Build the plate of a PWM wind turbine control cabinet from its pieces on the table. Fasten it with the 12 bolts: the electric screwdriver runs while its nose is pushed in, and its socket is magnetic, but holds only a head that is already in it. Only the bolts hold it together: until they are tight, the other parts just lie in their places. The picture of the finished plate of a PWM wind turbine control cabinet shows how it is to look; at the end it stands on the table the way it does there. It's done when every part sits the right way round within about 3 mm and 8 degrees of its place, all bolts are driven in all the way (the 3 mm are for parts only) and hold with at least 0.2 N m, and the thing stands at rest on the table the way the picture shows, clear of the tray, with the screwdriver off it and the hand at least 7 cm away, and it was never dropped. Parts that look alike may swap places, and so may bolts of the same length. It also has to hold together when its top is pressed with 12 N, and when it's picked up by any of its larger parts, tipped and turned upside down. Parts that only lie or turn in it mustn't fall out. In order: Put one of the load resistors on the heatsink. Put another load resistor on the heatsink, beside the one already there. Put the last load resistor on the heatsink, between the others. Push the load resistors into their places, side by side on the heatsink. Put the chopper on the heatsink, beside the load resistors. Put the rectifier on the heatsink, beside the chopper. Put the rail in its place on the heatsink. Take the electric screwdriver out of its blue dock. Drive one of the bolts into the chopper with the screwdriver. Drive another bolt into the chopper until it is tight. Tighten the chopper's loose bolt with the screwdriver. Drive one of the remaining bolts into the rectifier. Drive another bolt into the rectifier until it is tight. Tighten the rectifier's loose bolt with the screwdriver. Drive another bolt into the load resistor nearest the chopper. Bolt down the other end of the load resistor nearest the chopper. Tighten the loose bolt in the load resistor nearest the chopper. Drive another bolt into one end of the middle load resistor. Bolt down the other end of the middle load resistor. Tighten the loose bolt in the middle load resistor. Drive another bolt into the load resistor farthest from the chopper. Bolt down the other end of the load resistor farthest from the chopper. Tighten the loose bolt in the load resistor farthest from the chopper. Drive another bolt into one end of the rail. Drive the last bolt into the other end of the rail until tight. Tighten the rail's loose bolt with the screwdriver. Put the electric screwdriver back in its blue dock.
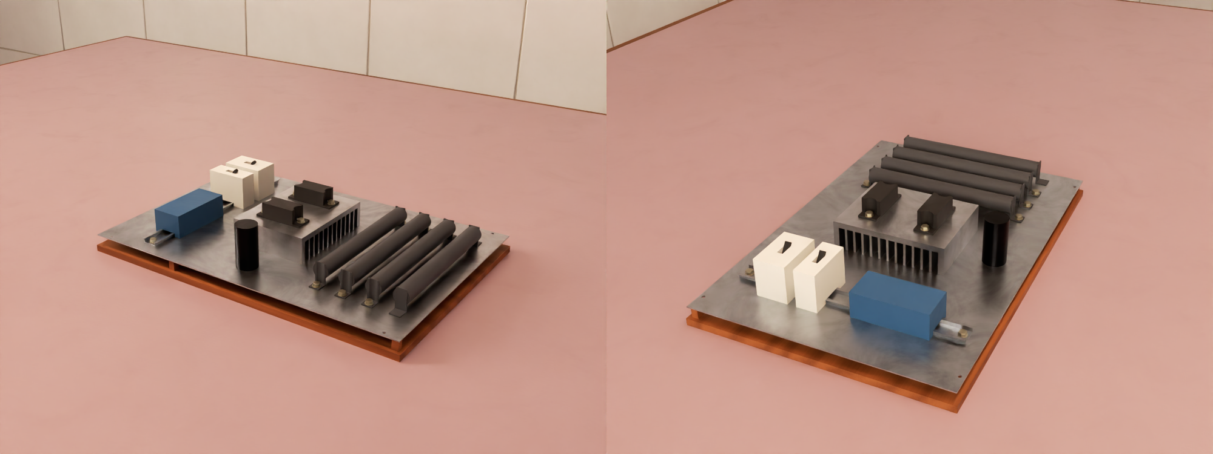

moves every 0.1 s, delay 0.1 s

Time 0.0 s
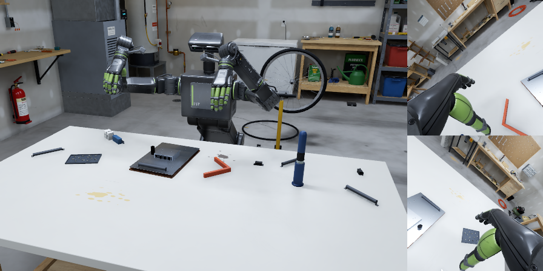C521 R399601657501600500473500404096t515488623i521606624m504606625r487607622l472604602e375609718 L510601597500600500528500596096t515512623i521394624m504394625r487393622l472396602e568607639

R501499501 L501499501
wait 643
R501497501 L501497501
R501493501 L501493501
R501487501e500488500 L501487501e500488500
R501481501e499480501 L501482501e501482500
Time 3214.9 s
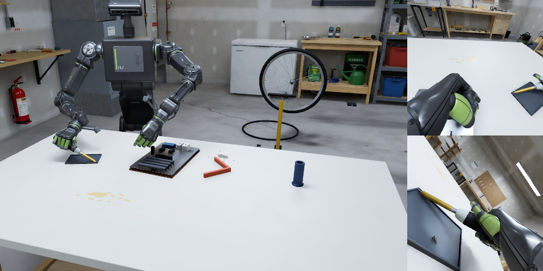C521 R333672627472582450507449414000t565596578i521530570m505529560r489528555l473537570e301637735 L420656622438577514510490599000t521456580i517453624m506456574r490460566l478462560e482594706

R501501504510506498500e505497489
R501500504508506498500
R501500504507505499500
R501499504506504499500
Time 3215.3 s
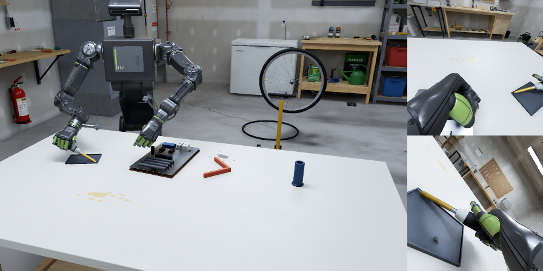C521 R334673629473589463499461408000t565596578i521530570m505529560r489528555l473537570e302636732 L420656622438577514510490599000t521456580i517453624m506456574r490460566l478462560e482594706

R500498504505504500500
R500498504505503500500
R500499503504502500500
R501500501503502500500
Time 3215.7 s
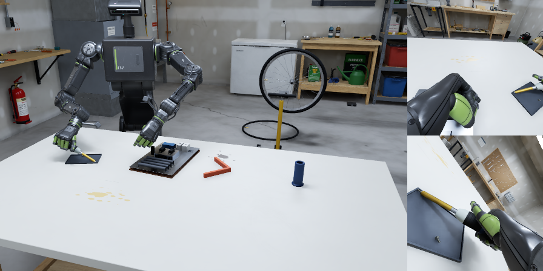C521 R334673631473592471494468405000t565596578i521530570m505529561r489528555l473537570e303636730 L420656622438577514510490599000t521456580i517453624m506456574r490460566l478462560e482594706

R501500501503502499500
R501500502505503499500
R501499502507504499500
R501499503509505498500
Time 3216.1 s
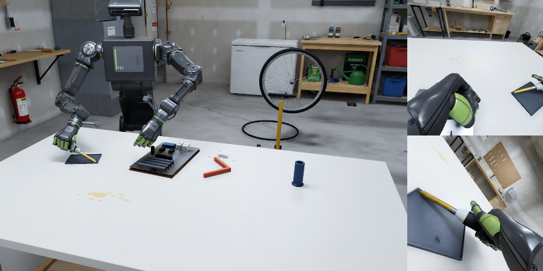C521 R334674632474594477490474404000t565597578i521530570m505529561r489528555l473537570e305636729 L420656622438577514510490599000t521456580i517453624m506456574r490460566l478462560e482594706

R501500503510505498500
R501499504510506498500
R501499504508505499500
R500499502504503500500
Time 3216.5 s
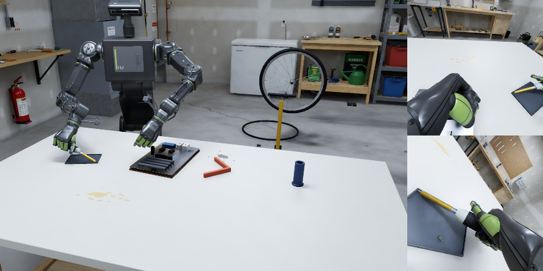C521 R335674633477597492483488402000t565596578i521530570m505529561r489528555l473537570e308635725 L420656622438577514510490599000t521456580i517453624m506456574r490460566l478462560e482594706

R500499501
hold
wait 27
R500497502
R499495503
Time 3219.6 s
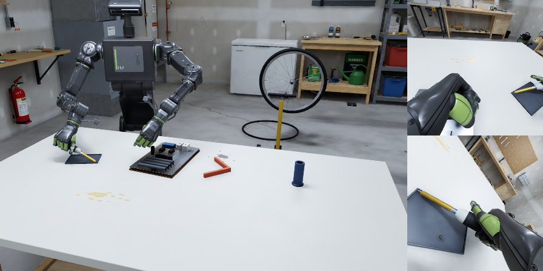C521 R335674634478597495481491402000t565596578i521530570m505529560r489528555l473537570e308635724 L420656622438577514510490599000t521456580i517453624m506456574r490460566l478462560e482594706

R498495503
R497495502
R495492503
R494489503
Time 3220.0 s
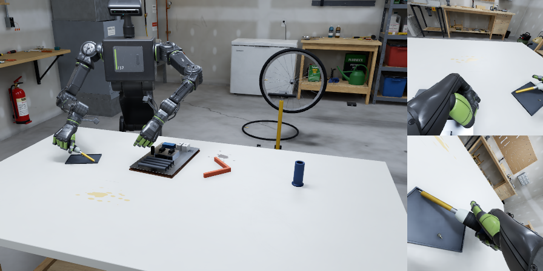C521 R334673635477597496480491402000t565596578i521530570m505529561r489528555l473537570e308634724 L420656622438577514510489599000t521456580i517453624m506456574r490460566l478462560e482594706

R495491503
hold
hold
hold
hold
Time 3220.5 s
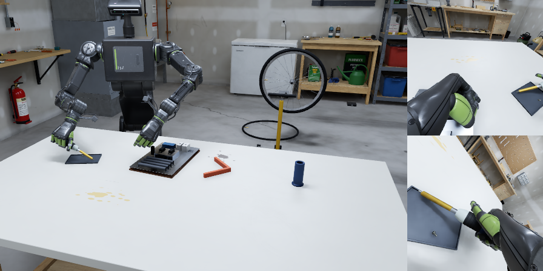C521 R332671636476597496480491402000t565596578i521530570m505529561r489528555l473537570e306634725 L420656622438577514510490599000t521456580i517453624m506456574r490460566l478462560e483594706

hold
hold
hold
hold
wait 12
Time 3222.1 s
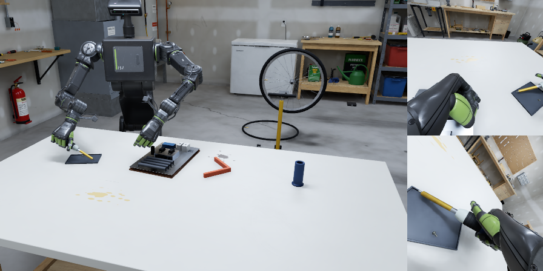C521 R332671635476597496480491402000t565596578i521530570m505529561r489528555l473537570e306634725 L420656622438577514510490599000t521456580i517453624m506456574r490460566l478462560e483594706

hold
hold
hold
hold
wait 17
